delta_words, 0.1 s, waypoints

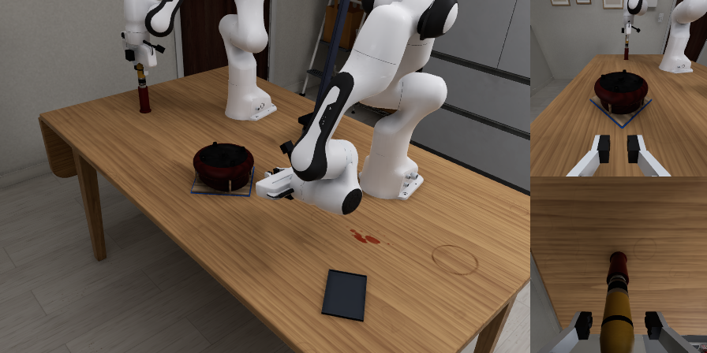R -473 678 1861, -3 100 -1, 66 1 -75, 56. L 44 715 1159, -65 19 74, 75 0 66, 18. Camera 859, 1 53 85, 100 -3 0

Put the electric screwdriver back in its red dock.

R up 10 tipright 1 L right 0 tipaway 0
